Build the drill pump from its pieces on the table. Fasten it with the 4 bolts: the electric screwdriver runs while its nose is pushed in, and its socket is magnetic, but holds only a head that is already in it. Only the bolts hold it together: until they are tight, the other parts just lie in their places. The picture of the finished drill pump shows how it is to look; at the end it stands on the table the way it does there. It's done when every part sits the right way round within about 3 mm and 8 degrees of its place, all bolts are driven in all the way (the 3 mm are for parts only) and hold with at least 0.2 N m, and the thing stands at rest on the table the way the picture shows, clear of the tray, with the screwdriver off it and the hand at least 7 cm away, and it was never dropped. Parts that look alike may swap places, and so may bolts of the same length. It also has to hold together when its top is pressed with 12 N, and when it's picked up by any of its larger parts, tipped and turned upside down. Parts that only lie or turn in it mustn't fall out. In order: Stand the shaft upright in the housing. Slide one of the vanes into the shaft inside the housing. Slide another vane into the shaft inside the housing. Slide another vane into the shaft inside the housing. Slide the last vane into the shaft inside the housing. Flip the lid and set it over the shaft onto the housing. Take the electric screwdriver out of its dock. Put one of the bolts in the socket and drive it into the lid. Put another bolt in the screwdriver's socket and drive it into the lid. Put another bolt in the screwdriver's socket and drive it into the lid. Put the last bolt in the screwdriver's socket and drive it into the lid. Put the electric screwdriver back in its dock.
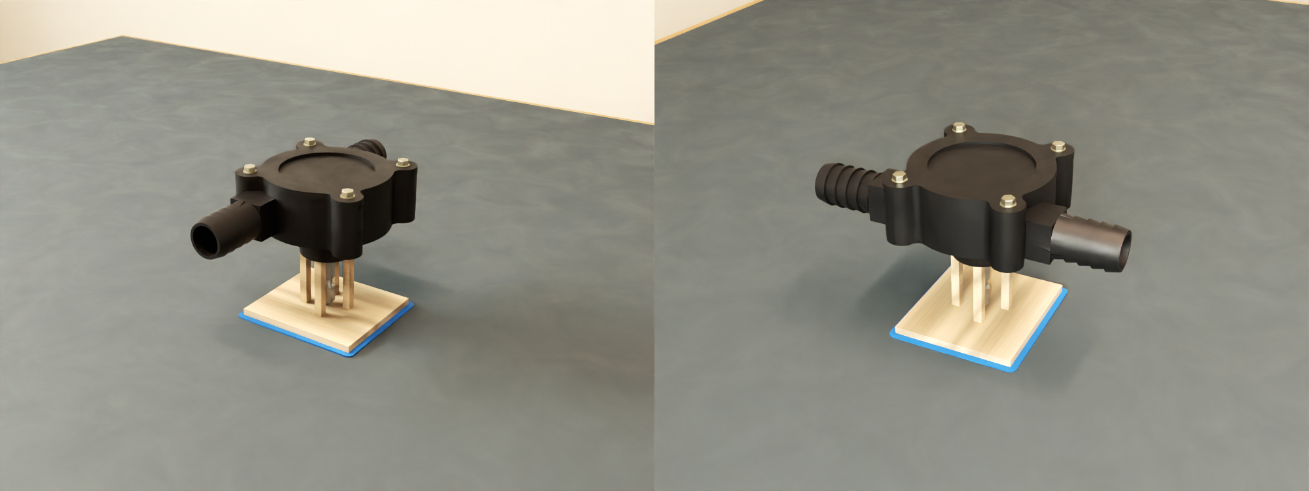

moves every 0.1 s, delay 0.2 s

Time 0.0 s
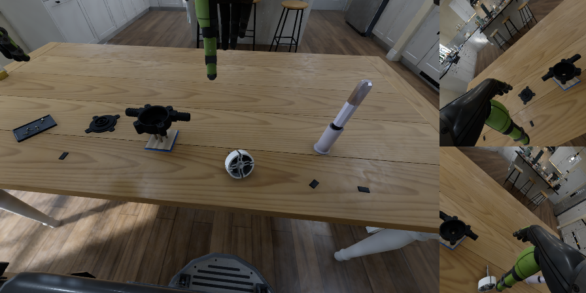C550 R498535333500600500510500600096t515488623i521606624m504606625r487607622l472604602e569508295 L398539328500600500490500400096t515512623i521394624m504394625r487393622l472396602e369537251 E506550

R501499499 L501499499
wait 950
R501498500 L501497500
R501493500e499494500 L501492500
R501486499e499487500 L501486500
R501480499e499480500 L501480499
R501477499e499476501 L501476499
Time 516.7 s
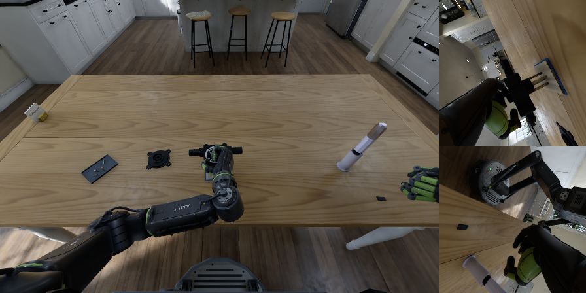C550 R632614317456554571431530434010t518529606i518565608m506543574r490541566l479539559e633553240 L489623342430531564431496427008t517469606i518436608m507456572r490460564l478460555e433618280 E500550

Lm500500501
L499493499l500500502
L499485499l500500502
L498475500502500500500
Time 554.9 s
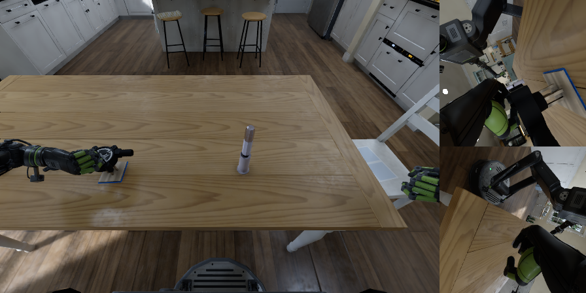C550 R632613317456554571431530434010t518529606i518565608m506543574r490541566l479539559e634553240 L399622342565532569428497569002t518465606i518441608m506455563r490457556l478458551e374564269 E500550

L501500498
L502500497
L503500496
L503499496
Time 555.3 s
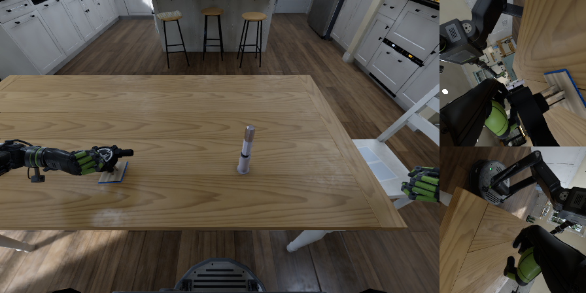C550 R632613317456554571431530434010t518529606i518565608m506543574r490541566l479539559e634553240 L400622341565532569428497569002t518465606i518441608m506455563r490457556l478458551e373564268 E500550

L503500496
L501501497
L500502498
hold
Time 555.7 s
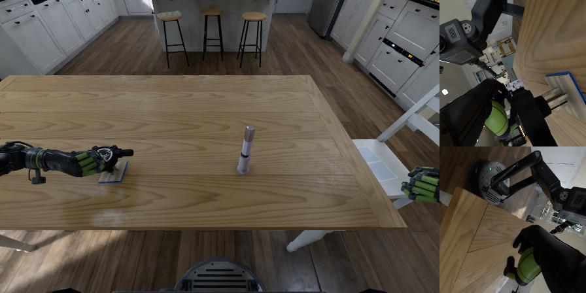C550 R632613317456554571431530434010t518529606i518565608m506543574r490541566l479539559e634553240 L402622340565532569428497569002t518465606i518441608m506455563r490457556l478458551e373563266 E500550

hold
hold
hold
hold
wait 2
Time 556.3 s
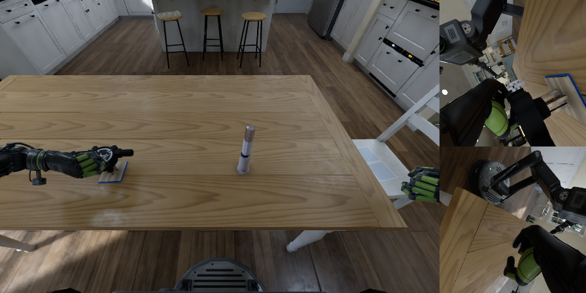C550 R632613317456554571431530434010t518529606i518565608m506543574r490541566l479539559e634553240 L402623340565532569428497569002t518465606i518441608m506455563r490457556l478458551e373564266 E500550

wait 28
Lt500498499i500502499
Lt500499500i500501500
Lt500501500i500499500
hold
hold
hold
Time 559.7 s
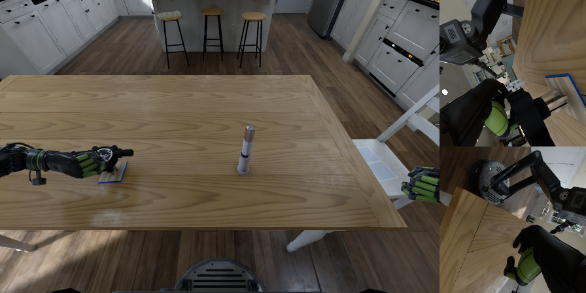C550 R632613317456554571431530434010t518529606i518565608m506543574r490541566l479539559e634553240 L402623340565532569428497569003t518466606i518440608m506455563r490457556l478458551e373564266 E500550

Lt500501500i500498500
hold
Lt500501500i499498500
Li499498500
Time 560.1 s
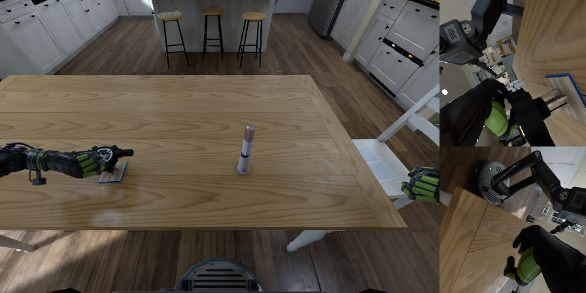C550 R632613317456554571431530434010t518529606i518565608m506543574r490541566l479539559e634553240 L402623340565532569428497569005t518467606i518438608m506455563r490457556l478458551e373564266 E500550

hold
hold
Lt500503500i500498500
Li500499500
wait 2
L500495500
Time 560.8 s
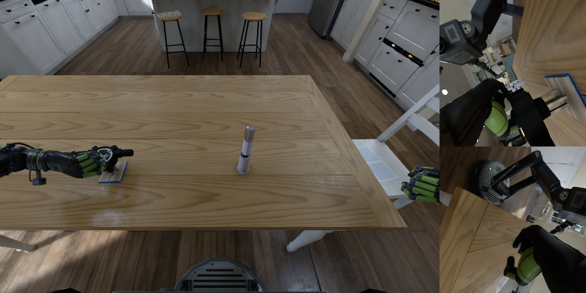C550 R632613317456554571431530434010t518529606i518565608m506543574r490541566l479539559e634553240 L402623340565532569428497569009t518470606i518436608m506455563r490457556l478458551e373564266 E500550

L500489500
L499481500499499500500m500501504r500501502l500501501
L499476499497498501500m500501506r500502506l501502505
L499476499494497502500t500501500m500500506r500501504l500501504e495485490
Re500500500 L498482501489495503500m500500506r500503504l500501503
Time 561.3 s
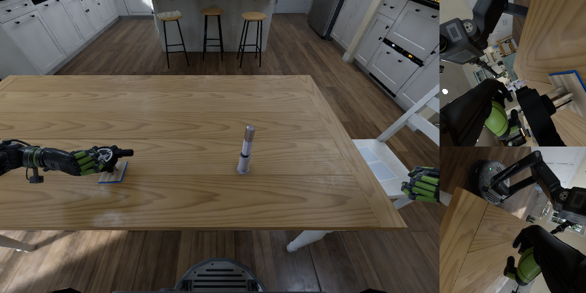C550 R632613317456554571431530434010t518529606i518565608m506543574r490541566l479539559e634553240 L401617340564533569427498569009t518470606i518436608m506456565r490457557l478459552e371560263 E500550

L497487503486493503500m500500505r500502504l500500502e497490494
L497491502484492502500m500500504
L497489503485492502500l500500502
L497493502485492502500r500500502
